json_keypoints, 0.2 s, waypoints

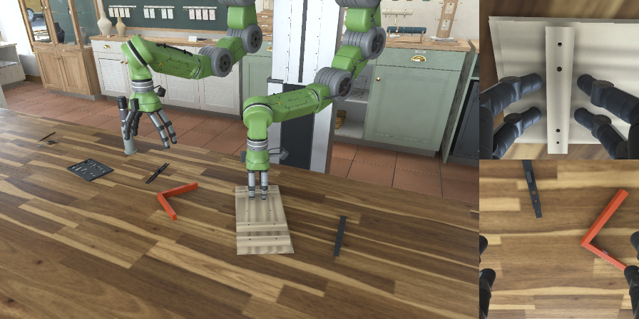R 491 -300 175, 0 -1 -100, -1 100 -1, 126, tips 18 -74 147, 18 74 147, -18 74 147, -18 -74 147. L 413 22 23, 1 1 -100, 89 45 1, 31, tips 18 24 147, 18 -23 146, -18 -25 146, -18 23 147. Base. Camera 1235 363 589, -80 -39 -46, -43 90 -1
{"right": {"points": [490.6, -299.5, 295.1, 491.4, -373.5, 175.7, 490.1, -227.4, 174.6], "thumb": [18.4, -73.9, 146.6], "index": [18.4, 73.9, 146.6], "middle": [-18.4, 73.9, 146.6], "ring": [-18.4, -73.8, 146.7]}, "left": {"points": [412.1, 21.0, 142.6, 435.8, 33.2, 22.8, 390.1, 10.2, 22.4], "thumb": [18.4, 23.7, 146.6], "index": [18.4, -23.4, 146.0], "middle": [-18.4, -25.2, 146.1], "ring": [-18.4, 23.5, 146.5]}, "base": [0.0, 0.0, 0.000]}

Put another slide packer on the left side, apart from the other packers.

{"right": {"points": [490.8, -299.4, 295.0, 491.5, -373.6, 175.6, 490.2, -227.5, 174.3], "thumb": [18.4, -73.8, 146.7], "index": [18.4, 73.6, 146.7], "middle": [-18.4, 73.6, 146.7], "ring": [-18.4, -73.6, 146.7]}, "left": {"points": [412.1, 20.8, 149.0, 436.1, 33.3, 29.3, 389.6, 9.9, 28.8], "thumb": [18.4, 24.7, 146.6], "index": [18.4, -24.2, 146.8], "middle": [-18.4, -27.5, 146.9], "ring": [-18.4, 24.6, 147.1]}, "base": [-0.2, 0.2, 0.000]}
